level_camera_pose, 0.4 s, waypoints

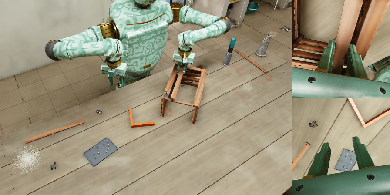R -143 787 856, 0 100 0, 97 0 -23, 40. L 210 863 1051, 0 100 1, -95 0 31, 23. Base. Camera 1038, 0 72 70, 100 -1 0
R464697464500600500597500477040 L553716513500600501405500531023 B500500500

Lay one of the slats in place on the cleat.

L553718513500600500405500531000
